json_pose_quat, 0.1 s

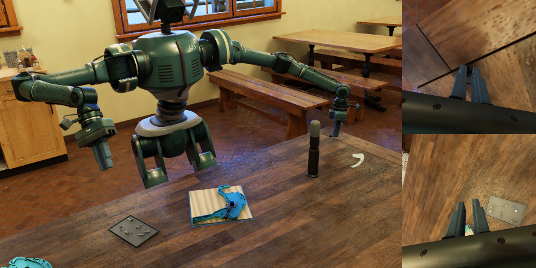R 448 -410 280, 57 0 -82, -62 -65 -44, 13. L 313 680 29, -5 -7 -100, 75 -66 1, 9. Base. Camera 1377 -587 740, -81 43 -39, 49 87 -7
{"right": {"position": [0.448, -0.410, 0.280], "rotation": [0.127, -0.867, 0.400, -0.270], "gripper": 0.013}, "left": {"position": [0.313, 0.680, 0.029], "rotation": [0.022, 0.910, 0.413, -0.036], "gripper": 0.009}, "base": [0.000, 0.000, 0.000]}

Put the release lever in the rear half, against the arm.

{"left": {"position": [0.308, 0.664, 0.055], "rotation": [0.024, 0.931, 0.363, -0.035], "gripper": 0.000}}
